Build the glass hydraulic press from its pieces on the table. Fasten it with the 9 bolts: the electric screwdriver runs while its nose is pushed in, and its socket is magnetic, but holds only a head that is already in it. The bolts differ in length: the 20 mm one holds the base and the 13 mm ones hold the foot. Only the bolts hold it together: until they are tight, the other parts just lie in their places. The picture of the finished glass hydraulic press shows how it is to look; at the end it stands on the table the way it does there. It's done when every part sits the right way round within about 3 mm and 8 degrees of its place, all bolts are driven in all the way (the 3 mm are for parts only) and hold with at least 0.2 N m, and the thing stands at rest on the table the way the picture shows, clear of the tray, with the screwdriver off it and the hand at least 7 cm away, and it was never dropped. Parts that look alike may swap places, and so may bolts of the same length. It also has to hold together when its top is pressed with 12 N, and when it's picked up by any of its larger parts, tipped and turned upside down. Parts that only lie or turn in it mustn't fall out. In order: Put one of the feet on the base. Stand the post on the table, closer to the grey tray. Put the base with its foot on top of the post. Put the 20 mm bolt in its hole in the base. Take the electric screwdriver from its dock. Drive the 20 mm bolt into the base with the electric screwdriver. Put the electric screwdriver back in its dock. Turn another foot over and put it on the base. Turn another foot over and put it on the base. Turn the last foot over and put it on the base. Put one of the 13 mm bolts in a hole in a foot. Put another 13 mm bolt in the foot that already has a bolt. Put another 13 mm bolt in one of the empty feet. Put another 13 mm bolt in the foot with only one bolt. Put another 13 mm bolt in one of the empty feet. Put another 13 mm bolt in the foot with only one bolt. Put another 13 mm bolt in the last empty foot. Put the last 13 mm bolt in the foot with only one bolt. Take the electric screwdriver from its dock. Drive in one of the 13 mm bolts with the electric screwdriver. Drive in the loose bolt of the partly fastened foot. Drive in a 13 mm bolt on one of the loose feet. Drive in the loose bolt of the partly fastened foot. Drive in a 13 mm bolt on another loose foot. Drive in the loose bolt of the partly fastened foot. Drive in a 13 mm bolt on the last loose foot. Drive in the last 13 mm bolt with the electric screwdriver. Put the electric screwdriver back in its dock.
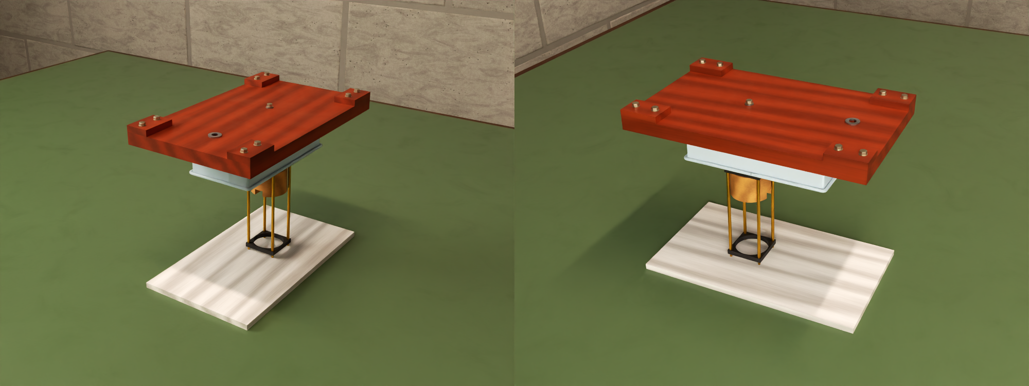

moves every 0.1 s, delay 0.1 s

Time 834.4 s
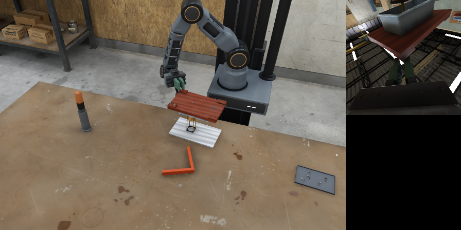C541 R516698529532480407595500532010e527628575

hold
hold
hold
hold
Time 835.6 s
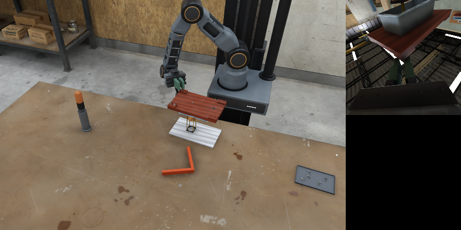C541 R516698529532480407595500532010e527628575

hold
hold
hold
hold
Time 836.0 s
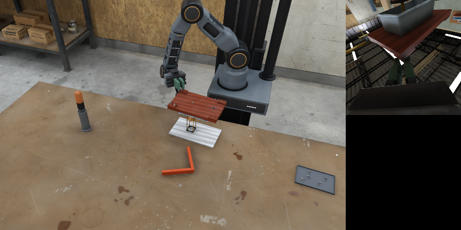C541 R516698529532480407595500532010e527628575

hold
hold
hold
hold
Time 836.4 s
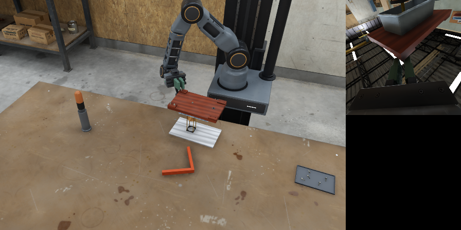C541 R516698529532480407595500532010e527628575

hold
hold
hold
hold
